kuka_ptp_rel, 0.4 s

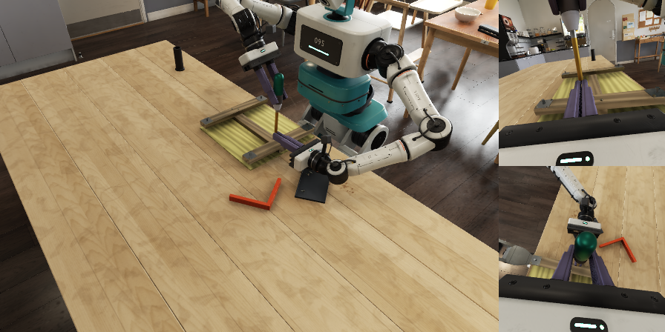R joints 115 16 -97 85 -46 59 146, 441 120 234, -7 62 -78, 99 10 0, 32. L joints 54 64 -79 94 -6 56 -113, 440 124 86, 7 -100 -3, -100 -7 0, 2. Torso joints 227. Base. Camera 1138 889 839, -46 -61 -65, -80 60 -1

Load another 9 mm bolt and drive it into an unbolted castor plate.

R: PTP_REL {A1 0.35, A2 -0.23, A3 0.49, A4 -0.90, A5 0.52, A6 0.76, A7 -0.12}
R: GRIP(0.0)
L: GRIP(0.0)
